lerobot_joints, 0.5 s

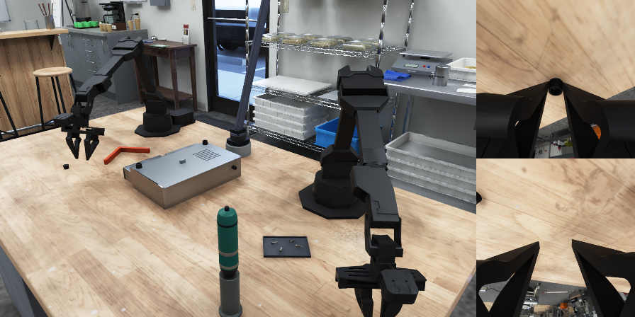R joints 27 21 92 1 47 0, 515 -239 84, 31 16 -94, -45 89 1, 41. L joints -41 22 102 0 39 1, 421 778 19, 22 18 -96, -67 74 -1, 17. Camera 943 953 587, -64 -65 -41, -71 71 -2
{"right_j1.pos": 26.8, "right_j2.pos": 20.5, "right_j3.pos": 91.6, "right_j4.pos": 0.5, "right_j5.pos": 47.3, "right_j6.pos": -0.5, "right_grip.pos": 63, "left_j1.pos": -40.5, "left_j2.pos": 22.2, "left_j3.pos": 102.0, "left_j4.pos": 0.2, "left_j5.pos": 39.2, "left_j6.pos": 1.3, "left_grip.pos": 26}

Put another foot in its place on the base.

{"right_j1.pos": 15.5, "right_j2.pos": 15.7, "right_j3.pos": 104.1, "right_j4.pos": 0.1, "right_j5.pos": 36.9, "right_j6.pos": -0.2, "right_grip.pos": 63, "left_j1.pos": -40.5, "left_j2.pos": 22.2, "left_j3.pos": 102.0, "left_j4.pos": 0.1, "left_j5.pos": 39.2, "left_j6.pos": 1.4, "left_grip.pos": 22}
